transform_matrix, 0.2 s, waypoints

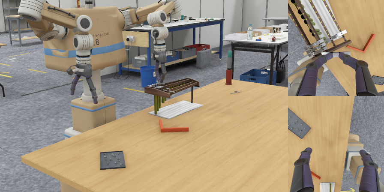R 303 -318 215, -10 0 -100, -100 -1 10, 126, tips 0 -74 146, 0 74 147. L 365 142 208, 0 0 -100, 89 -45 0, 13, tips 0 15 145, 0 -15 146. Base. Camera 1496 -1318 640, -62 73 -27, 77 64 -3
right matrix: 0.006 -0.995 -0.097 0.303 -1.000 -0.006 -0.002 -0.318 0.001 0.097 -0.995 0.215; gripper: 0.126; thumb: 0.000 -0.074 0.146; index: 0.000 0.074 0.147
left matrix: 0.451 0.892 -0.001 0.365 0.892 -0.451 -0.004 0.142 -0.004 0.001 -1.000 0.208; gripper: 0.013; thumb: 0.000 0.015 0.145; index: 0.000 -0.015 0.146
base: 0.000 0.000 0.000

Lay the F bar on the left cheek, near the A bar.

right matrix: 0.006 -0.995 -0.097 0.303 -1.000 -0.006 -0.003 -0.318 0.003 0.097 -0.995 0.215; thumb: 0.000 -0.074 0.147
left matrix: 0.077 0.997 0.004 0.386 0.997 -0.077 0.000 0.152 0.000 0.004 -1.000 0.188; gripper: 0.000; thumb: 0.000 0.007 0.142; index: 0.000 -0.002 0.141
